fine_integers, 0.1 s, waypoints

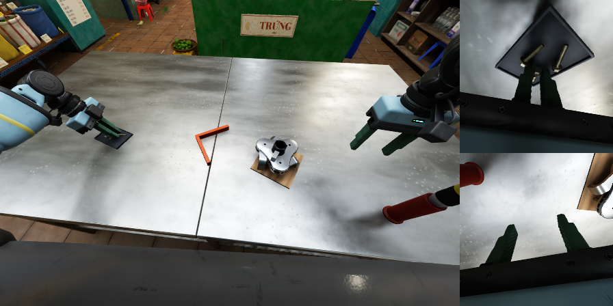R 462 -328 152, 0 0 -100, 19 98 0, 62. L 590 444 19, 5 -41 -91, 99 12 0, 13. Base. Camera 211 3 459, 57 3 -82, 5 -100 0
46185,-32761,15161,-2986,-31260,55,6228,58988,44355,1904,18570,20876,-4004,1340,0,0,0

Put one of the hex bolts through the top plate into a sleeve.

46186,-32761,15161,-2986,-31261,55,6228,58894,44150,3804,18596,20809,-4065,0,0,-60,-1
